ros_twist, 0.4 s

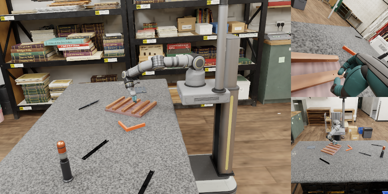R 486 -11 66, -11 3 -99, -17 98 5, 2, tips 14 29 90, 15 50 91, 5 37 62. Base. Camera 392 1631 743, 1 -93 -36, -100 1 -6

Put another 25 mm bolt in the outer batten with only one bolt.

twist: {linear: {x: 0.000, y: 0.000, z: 0.000}, angular: {x: 0.00, y: 0.00, z: 0.00}}
gripper: {position: 0.002}
thumb: {thumb_x: 0.000, thumb_y: 0.000, thumb_z: 0.000}
index: {index_x: 0.000, index_y: 0.000, index_z: 0.000}
middle: {middle_x: 0.000, middle_y: 0.000, middle_z: 0.000}
cmd_vel: {linear: {x: -0.021, y: -0.307}, angular: {z: 0.000}}
